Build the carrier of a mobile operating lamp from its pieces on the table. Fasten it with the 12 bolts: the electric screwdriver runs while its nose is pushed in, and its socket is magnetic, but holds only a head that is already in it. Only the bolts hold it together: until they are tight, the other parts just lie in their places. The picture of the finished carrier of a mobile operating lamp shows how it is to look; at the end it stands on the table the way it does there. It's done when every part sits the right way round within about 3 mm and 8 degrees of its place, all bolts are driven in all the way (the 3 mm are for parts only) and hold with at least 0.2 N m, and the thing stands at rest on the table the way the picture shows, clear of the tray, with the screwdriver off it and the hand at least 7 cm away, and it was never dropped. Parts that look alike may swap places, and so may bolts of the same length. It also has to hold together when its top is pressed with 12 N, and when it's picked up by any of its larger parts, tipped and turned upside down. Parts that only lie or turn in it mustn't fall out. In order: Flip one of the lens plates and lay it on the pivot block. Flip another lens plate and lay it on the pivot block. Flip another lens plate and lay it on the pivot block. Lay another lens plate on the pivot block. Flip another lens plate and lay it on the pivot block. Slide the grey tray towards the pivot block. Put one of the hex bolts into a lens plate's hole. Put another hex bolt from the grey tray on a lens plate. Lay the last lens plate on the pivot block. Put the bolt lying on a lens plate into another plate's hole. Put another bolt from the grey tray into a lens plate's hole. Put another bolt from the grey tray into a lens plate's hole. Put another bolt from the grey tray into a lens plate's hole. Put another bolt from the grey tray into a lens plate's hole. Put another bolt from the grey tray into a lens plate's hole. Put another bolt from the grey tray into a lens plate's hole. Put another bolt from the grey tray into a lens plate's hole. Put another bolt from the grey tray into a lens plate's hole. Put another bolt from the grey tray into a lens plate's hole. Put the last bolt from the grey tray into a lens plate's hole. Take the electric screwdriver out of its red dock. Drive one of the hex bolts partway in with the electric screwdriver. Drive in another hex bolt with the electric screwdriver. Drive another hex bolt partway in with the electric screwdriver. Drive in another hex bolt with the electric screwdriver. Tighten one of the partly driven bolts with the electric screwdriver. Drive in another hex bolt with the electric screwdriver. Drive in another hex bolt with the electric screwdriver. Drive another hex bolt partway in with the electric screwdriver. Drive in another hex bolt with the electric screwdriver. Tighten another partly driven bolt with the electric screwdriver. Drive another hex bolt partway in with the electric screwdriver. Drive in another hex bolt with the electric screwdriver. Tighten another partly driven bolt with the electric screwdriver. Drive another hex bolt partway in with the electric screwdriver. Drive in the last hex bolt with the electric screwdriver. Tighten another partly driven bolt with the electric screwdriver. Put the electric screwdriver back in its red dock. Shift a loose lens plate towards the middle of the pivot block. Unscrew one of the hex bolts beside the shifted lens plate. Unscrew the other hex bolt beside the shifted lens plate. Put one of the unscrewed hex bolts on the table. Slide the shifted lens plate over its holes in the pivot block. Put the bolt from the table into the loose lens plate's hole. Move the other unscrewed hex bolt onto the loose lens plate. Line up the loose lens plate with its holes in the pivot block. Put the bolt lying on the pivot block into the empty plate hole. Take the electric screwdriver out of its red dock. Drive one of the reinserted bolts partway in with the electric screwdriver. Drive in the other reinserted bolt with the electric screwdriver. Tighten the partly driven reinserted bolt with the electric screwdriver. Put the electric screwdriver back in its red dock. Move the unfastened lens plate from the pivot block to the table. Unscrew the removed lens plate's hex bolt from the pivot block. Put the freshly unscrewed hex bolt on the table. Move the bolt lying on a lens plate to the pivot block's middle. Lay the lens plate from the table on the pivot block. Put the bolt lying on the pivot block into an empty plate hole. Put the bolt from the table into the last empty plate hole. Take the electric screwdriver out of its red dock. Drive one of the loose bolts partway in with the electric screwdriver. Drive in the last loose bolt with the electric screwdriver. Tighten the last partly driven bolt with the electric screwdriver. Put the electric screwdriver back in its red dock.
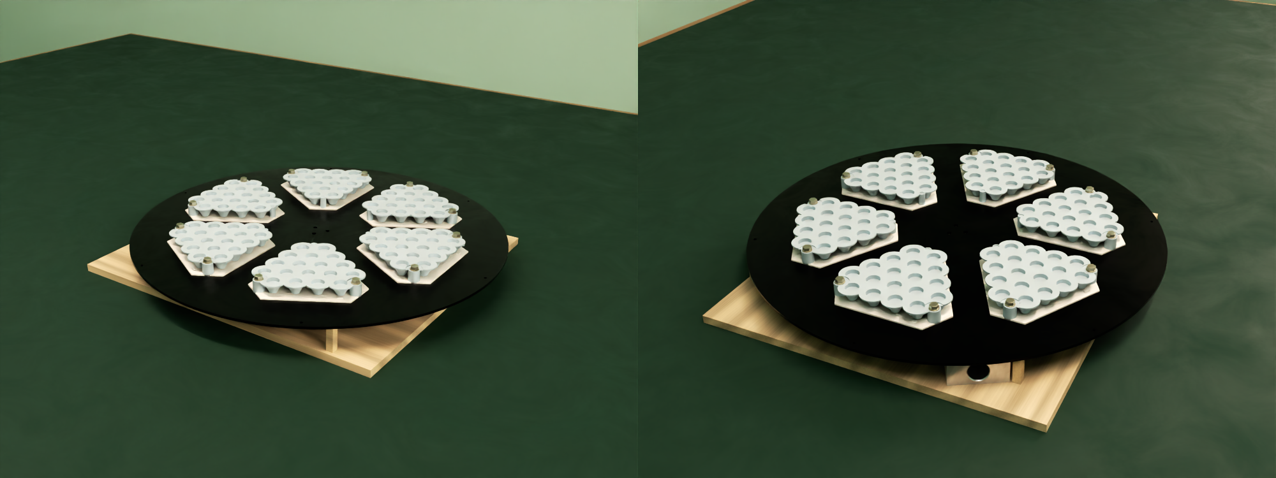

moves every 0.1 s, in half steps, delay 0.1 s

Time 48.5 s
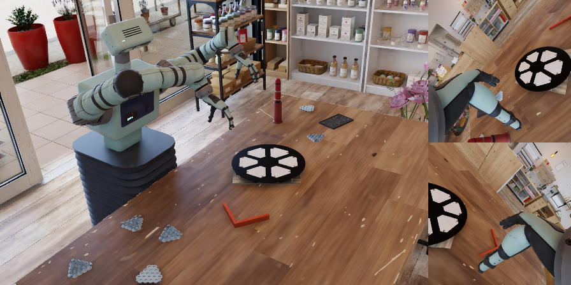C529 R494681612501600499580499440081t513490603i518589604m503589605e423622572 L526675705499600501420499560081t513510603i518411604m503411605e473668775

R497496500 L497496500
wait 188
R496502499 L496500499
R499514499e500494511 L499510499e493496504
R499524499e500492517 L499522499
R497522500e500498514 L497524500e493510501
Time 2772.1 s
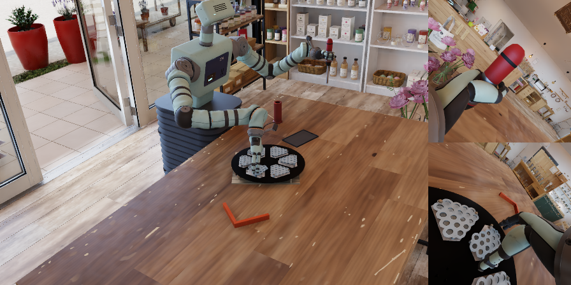C529 R529739628500600496478496402081t513492604i517587605m503587605e458691650 L631681764486499401401491514000t529447586i517470558m504470557e567722850

R499504501 Lm501491492
R500506500
R500506500
R497506500
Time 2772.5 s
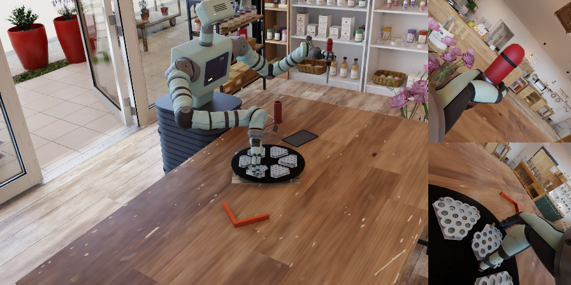C529 R530741628500600496478496402081t513492604i517587605m503587605e458692650 L631681764486499401401491514000t529447586i517470558m505470558e567722850

R497508500
R499508501 Lm500492491
R497506503
R496506501
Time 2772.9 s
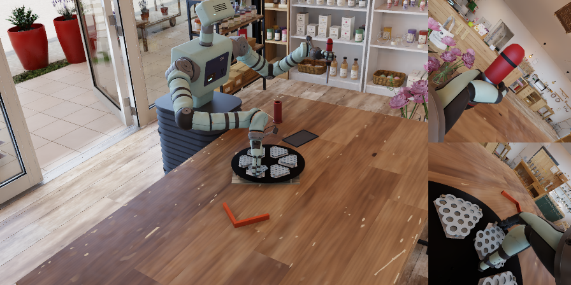C529 R530743628500600496478496402081t513492604i517587605m503587605e458693650 L631681764486499401401491514000t529447586i517470558m505470558e567722850

R497508500
R497508500
R497504503
R499496501 Lm500492491
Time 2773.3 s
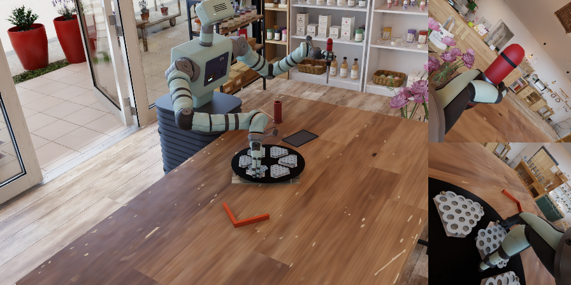C529 R530745628500600496478496402081t513491604i517587605m503588605e458694651 L631681764486499401401491514000t529447586i517470558m505470558e567722850

hold
hold
hold
hold
Rt499501500
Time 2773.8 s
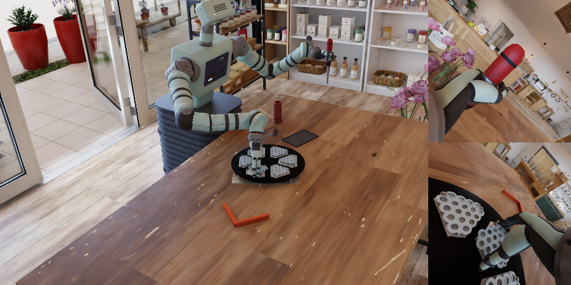C529 R530745628500600496478496402081t513491604i517587605m503587605e458694651 L631681764486499401401491514000t529447586i517470558m505470558e567722850

hold
hold
hold
hold
hold
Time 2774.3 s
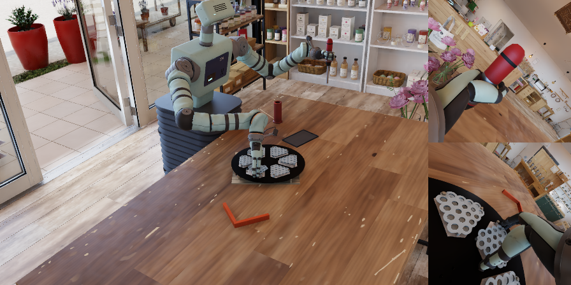C529 R530745628500600496478497402081t512492604i517587605m503587605e458694651 L631681764486499401401491514000t529447586i517470558m505470558e567722850

hold
Rt501500500
hold
Lm499492491
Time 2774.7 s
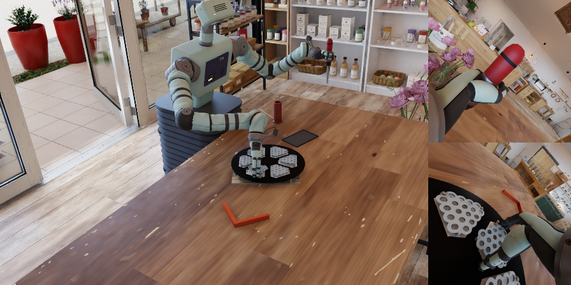C529 R530745628500600496478496402081t513492604i517587605m503587605e458694651 L631681764486499401401491514000t529447586i517470558m505470558e567722850

hold
hold
hold
Rt500500499
Lm501492491
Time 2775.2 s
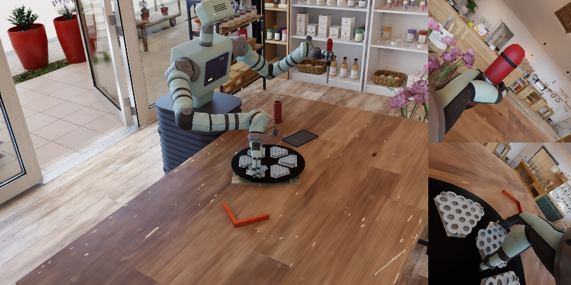C529 R530745628500600496478496402081t513492604i517587605m503587605e458694651 L631681764486499401401491514000t529447586i517470558m504470558e567722850

hold
Rt500500501
hold
Rt500500501
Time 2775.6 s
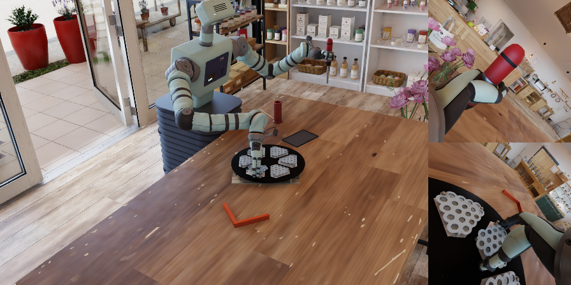C529 R530745628500600496478496402081t513491604i517587605m503587605e458694651 L631681764486499401401491514000t529447586i517470558m505470558e567722850

hold
hold
hold
hold
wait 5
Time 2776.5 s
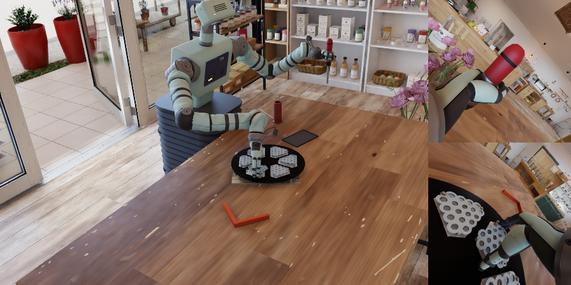C529 R530745628500600496478497402081t513492604i517587605m503587605e458694651 L631681764486499401401491514000t529447586i517470558m505470558e567722850

Rt500499500
hold
hold
hold
hold
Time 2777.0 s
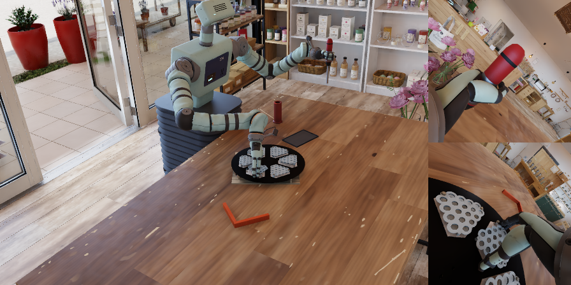C529 R530745628500600496478497402081t513491604i517587605m503587605e458694651 L631681764486499401401491514000t529447586i517470558m505470558e567722850

Lm500492490
hold
hold
hold
hold
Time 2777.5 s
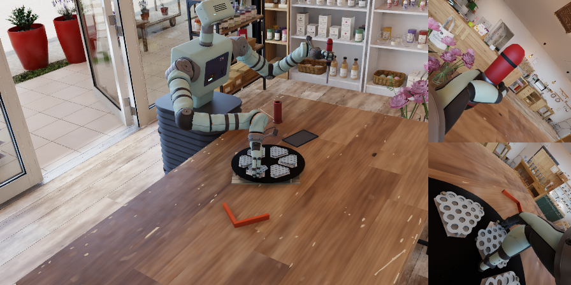C529 R530745628500600496478496402081t513491604i517587605m503587605e458694651 L631681764486499401401491514000t529447586i517470558m505470557e567722850

hold
Lm500492491
Rt500501500
hold
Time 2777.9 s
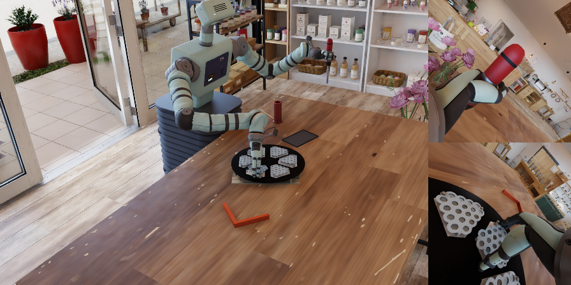C529 R530745628500600496478496402081t513491604i517587605m503587605e458694651 L631681764486499401401491514000t529447586i517470558m504470557e567722850

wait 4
R497496500
Rt500507501i500496500m500495500
Rt500513501i500490500m500490500
Rt500514501i500488500m500488500
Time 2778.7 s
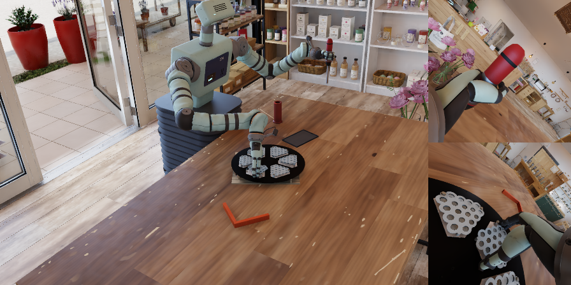C529 R530744628500600496478496402077t513495604i517584605m503585605e458694651 L631681764486499401401491514000t529447586i517470558m504470557e567722850

R497496500t500512500m500488500
Rt500502500i500499500m500501500
Rt500505501i500498501m501502500
hold
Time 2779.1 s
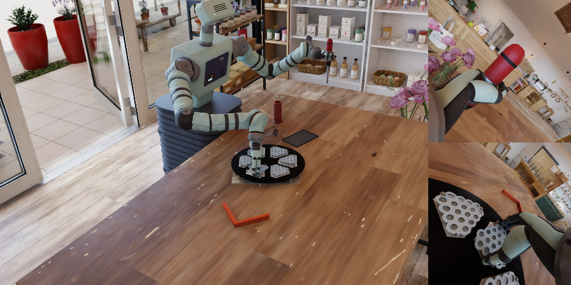C529 R530744627500600496478497402068t513499604i518580605m503579605e458694651 L631681764486499401401491514000t529447586i517470558m504470557e567722850

Rt500508501i499494501m501497500
hold
Ri500495500 Lt499498499i501493492m501492494
Rm500498500 Li501493494m501492495
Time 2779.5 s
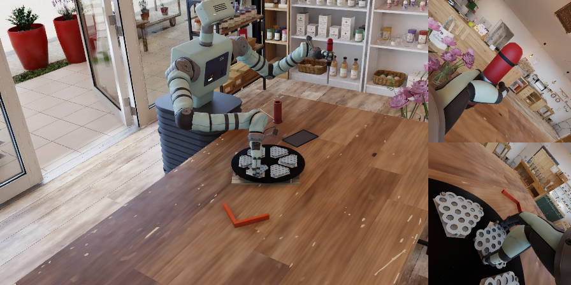C529 R530744627500600496478497402065t512501605i517578606m504578605e458694651 L631681764486499401401491514000t529447586i517469554m504468552e567722850

Lm501491496
hold
Lm500491496
hold
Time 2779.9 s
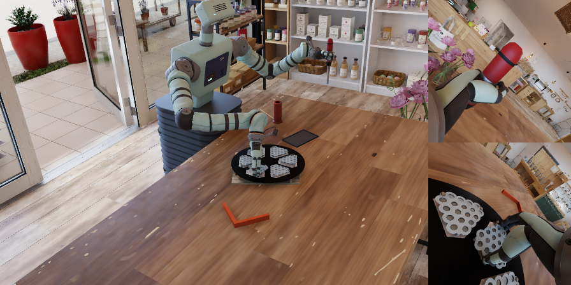C529 R530744627500600497478497402064t512501605i518578605m504578605e458694651 L631681764486499401401491514000t529447586i517468554m505468552e567722850

Lm500491496
Li501492495
Lm500491497
hold
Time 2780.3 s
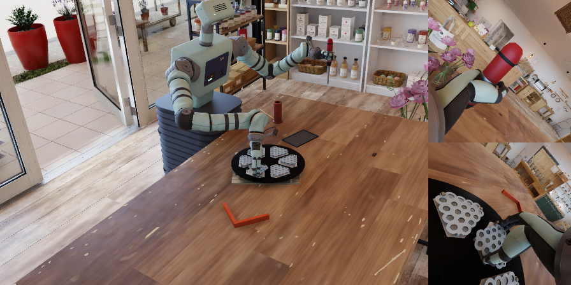C529 R530744627500600497478497402064t512501605i518578605m504578605e458694651 L631681764486499401401491514000t529447586i517468554m505468553e567722850

Li501492495m500491497
hold
hold
hold
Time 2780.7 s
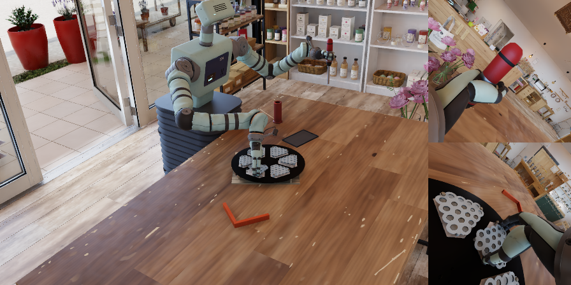C529 R530744627500600497478497402064t512501605i518578605m504578605e458694651 L631681764486499401401491514000t529446586i517467555m504467554e567722850

hold
Rt501506500
hold
Lt500498499
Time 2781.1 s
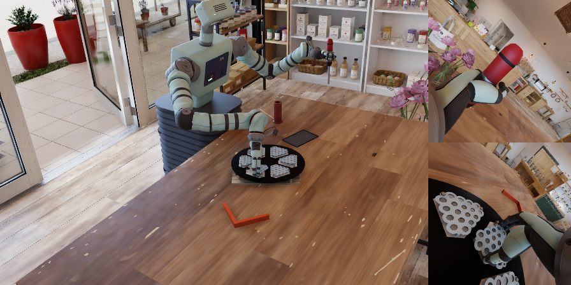C529 R530744627500600497478497402063t512502605i518578605m504578605e458694651 L631681764486499401401491514000t529447586i517467555m504466554e567722850

hold
hold
hold
Lm501492495
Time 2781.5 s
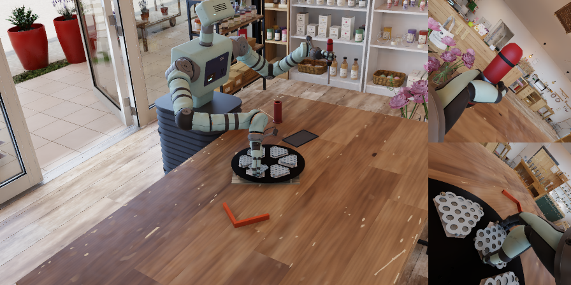C529 R530744627500600496478496402063t513502604i518578605m504578605e458694651 L631681764486499401401491514000t529446586i517467555m504466554e567722850

hold
hold
hold
hold
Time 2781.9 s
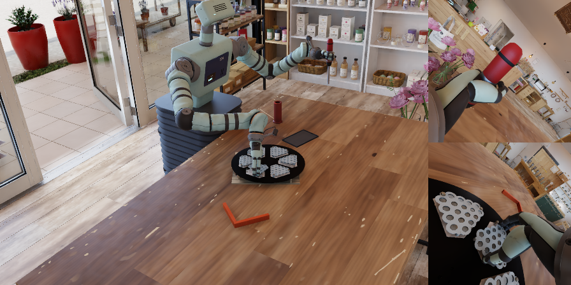C529 R530744627500600496478496402063t513502604i518578605m504578605e458694651 L631681764486499401401491514000t529446586i517467555m505466554e567722850

hold
Lm500492495
hold
Rt500505501 Lm499493494
hold
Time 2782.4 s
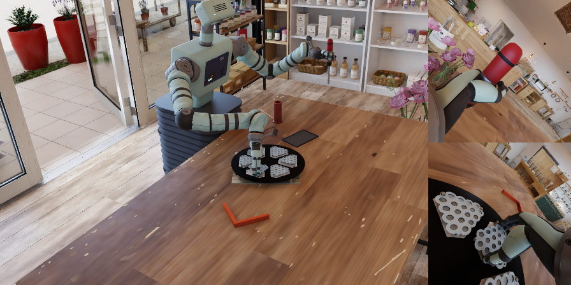C529 R530744627500600496478496402063t513502604i518578605m504578605e458694651 L631681764486499401401491514000t529445586i517467554m505466554e567722850

hold
Rt500505500
Li501492495
hold
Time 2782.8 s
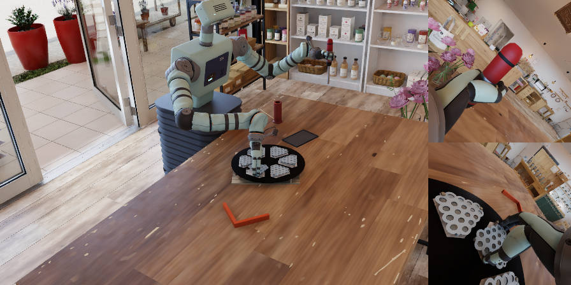C529 R530744627500600497478497402063t513502605i518578605m503577605e458694651 L631681764486499401401491514000t529445586i517467554m504467554e567722850

hold
hold
Rt500506500i499495500m500498500
hold
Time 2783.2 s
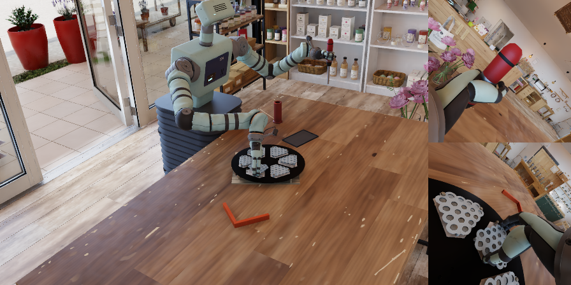C529 R530744627500600496478496402062t512502605i518577605m503578605e458694651 L631681764486499401401491514000t529446586i517467555m504467553e567722850

hold
Ri500497501
Ri500497501m500497500
Li501493494m501492497
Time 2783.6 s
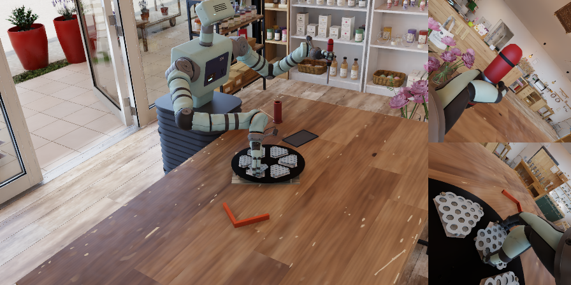C529 R530744628500600496478496402061t512503604i518576605m503577605e458694651 L631681764486499401401491514000t529446586i517467555m504467552e567722850

R497498500
hold
hold
hold
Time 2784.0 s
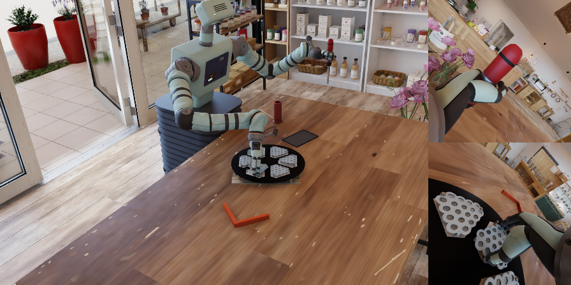C529 R530744628500600496478496402060t512503604i518576606m503576605e458694651 L631681764486499401401491514000t529446586i517466555m505466553e567722850

hold
hold
hold
Lm500493497
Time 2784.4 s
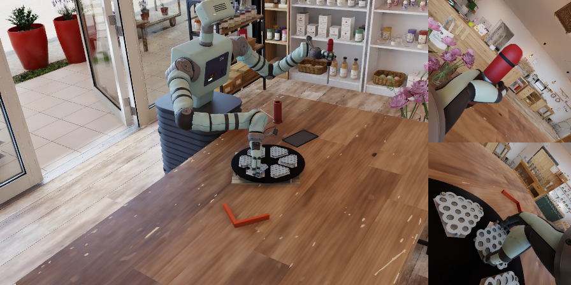C529 R530744628500600496478496402060t512503604i518576606m503576605e458694651 L631681764486499401401491514000t529446586i517466555m505466553e567722850

Li501493493
hold
hold
Rt499506501i500497500
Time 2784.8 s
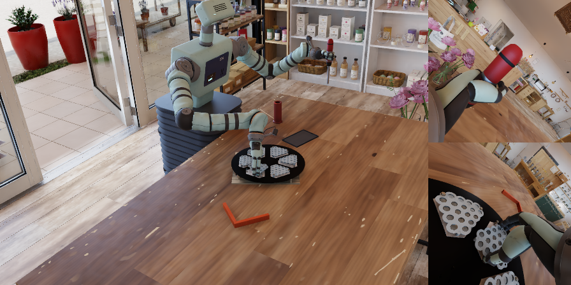C529 R530744628500600496478496402060t512503604i518575606m503575605e458694651 L631681764485499401402491515000t530447586i517466555m505466554e567722849

hold
Rt500504500i500498500
R497496500t501504500
R499494501t501503500
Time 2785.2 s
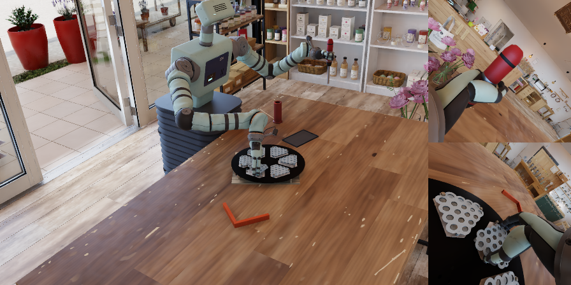C529 R530744628500600496478496402059t511503605i518575606m503575605e458694650 L631681764486499401401491514000t529446586i517467555m505466553e567722850

R499490501
R497484503i500499500
R497478503
R500474503500498500500
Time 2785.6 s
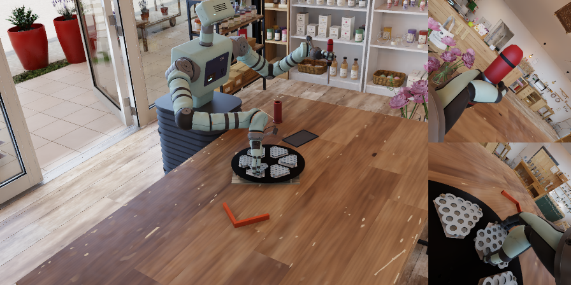C529 R530742628500600496478496402059t512504605i518576606m503575605e458692650 L631681764486499401401491514000t529446586i517467555m505466553e567722850

R501476504500490500500
R504484507500480500500
R507492507500472500500t501502500
R508496509500468500500
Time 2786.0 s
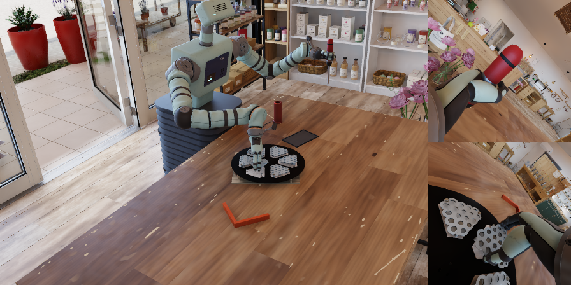C529 R531738629500600496489496401059t512504605i518576605m503575605e456691649 L631681764486499401401491514000t529446586i517467555m505466553e567722850

R510500510501466499500
R510500510501466499500
R507500507500470500500
R506504506500478500500
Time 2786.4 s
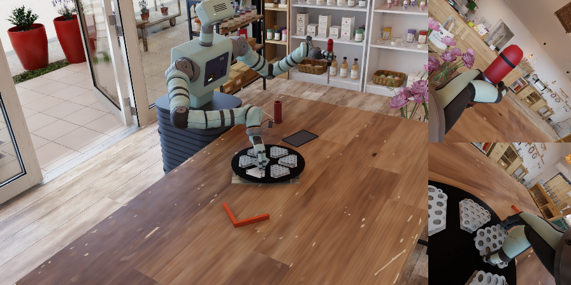C529 R533739631501600497515497401059t513504604i518576605m503575605e452691649 L631681764486499401401491514000t529446586i517467555m505466553e567722850

R503508506501488499500
R500508503
R499506501t500502500
R497502500499500499500
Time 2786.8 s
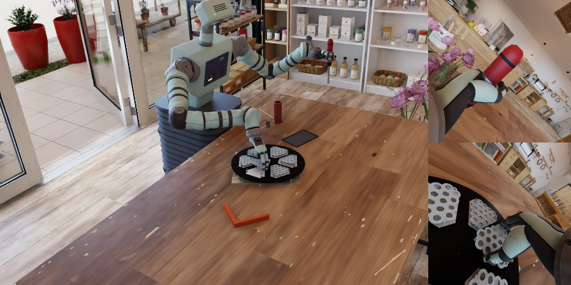C529 R534741632501600497523497403059t513504604i518576605m503575605e452692650 L631681764486499401401491514000t529446586i517467555m505466553e567722850

hold
Li500493494
hold
hold
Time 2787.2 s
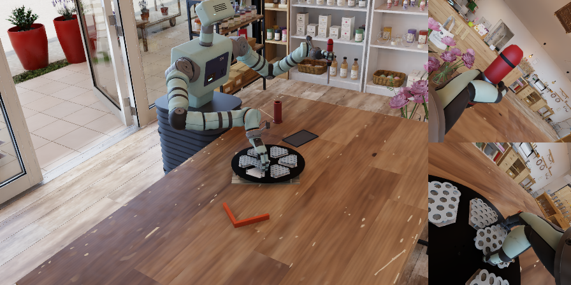C529 R534741632502600497523496403059t513504604i518576605m503575605e452692650 L631681764486499401401491514000t529446586i517467555m504466553e567722850

Li501493494
hold
hold
Rt499502500
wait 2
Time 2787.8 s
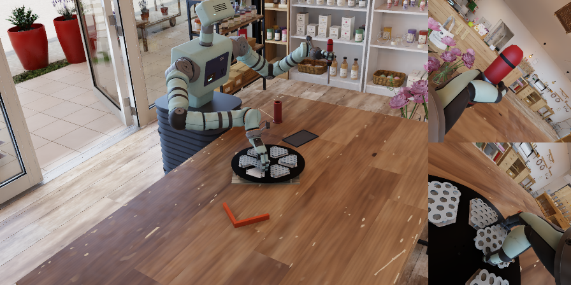C529 R534741632502600497523496403059t512504604i518576605m503575605e452692650 L631681764486499401401491514000t529446586i516467555m504466554e567722850

Rt500502500 Li502493494
Lm501493495
hold
hold
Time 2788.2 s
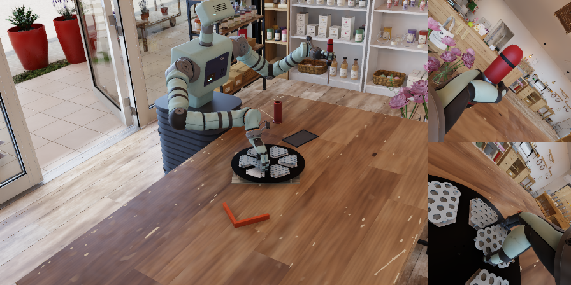C529 R534741632502600497523496403059t512504604i518576605m503575605e452692650 L631681764486499401401491514000t529446586i517467554m505467553e567722850

Lm500492496
hold
hold
Rt501502501
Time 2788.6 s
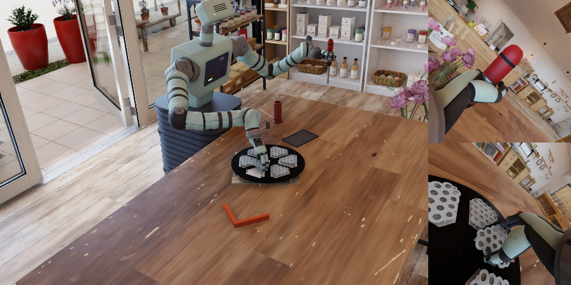C529 R534741632502600497523496403059t512504604i518576605m503575605e452692650 L631681764486499401401491514000t529446586i517467555m505467553e567722850

hold
hold
Rm500501500
Rt500503500 Li500493494
hold
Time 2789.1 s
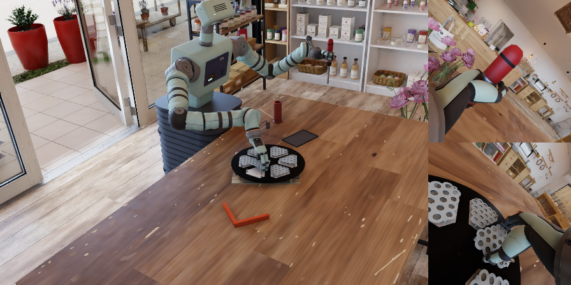C529 R534741632502600497523496403060t513503605i518576605m503576605e452692650 L631681764486499401401491514000t529446586i517467554m505467553e567722850

Rm500499500
Rt500502500i500498500m500499500
hold
Lm500492496
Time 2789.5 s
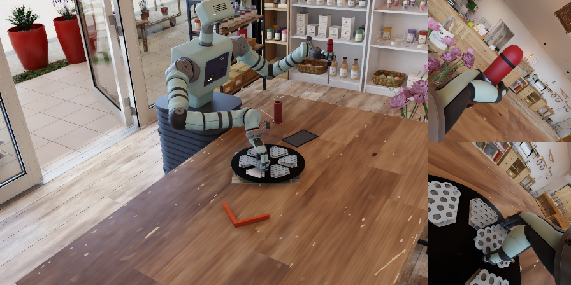C529 R534741632502600497523496403059t512504605i518576605m503576605e452692650 L631681764486499401401491514000t529446586i517467554m505466553e567722850

hold
hold
hold
Li502493495
hold
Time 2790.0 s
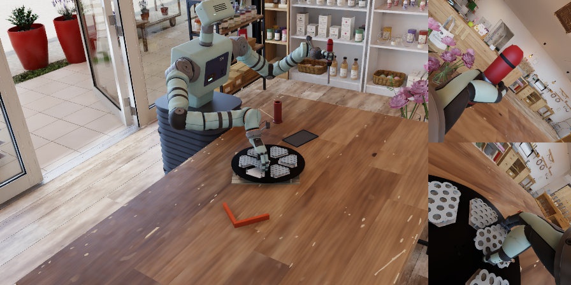C529 R534741632502600497523496403059t512504605i518576605m503576605e452692650 L631681764486499401401491514000t529446586i517467554m504466553e567722850

hold
hold
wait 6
Li500493494
Lm501492496
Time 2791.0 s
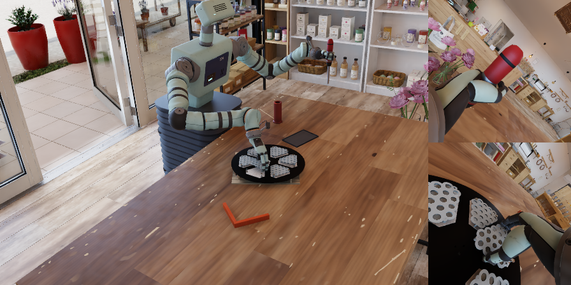C529 R534741632502600497523496403059t512504605i518576605m503576605e452692650 L631681764486499401401491514000t529446586i517467555m504466553e567722850

hold
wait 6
Li502493494
hold
Lm500493496
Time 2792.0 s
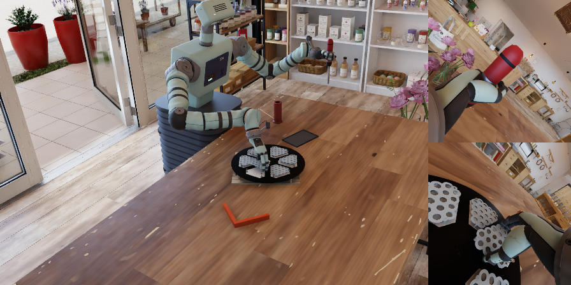C529 R534741632502600497523496403059t512504605i518576605m503576605e452692650 L631681764486499401401491514000t529446586i517467555m505466553e567722850

hold
R497498500
R497500500
R499504499
R499506499
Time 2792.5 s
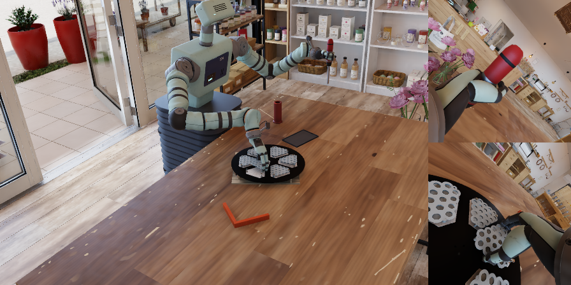C529 R534742632502600497523496403059t512504605i518576605m503575605e452693650 L631681764486499401401491514000t529446586i517467555m505466553e567722850

R499506499
R497506500 Li500493494
R496506501
R496506501
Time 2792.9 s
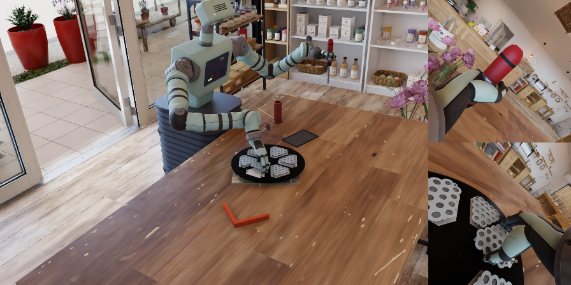C529 R534744631502600497523496403059t512504605i518576605m503575605e452694650 L631681764486499401401491514000t529446586i517467555m505466553e567722850

R499496501
R499496501
hold
hold
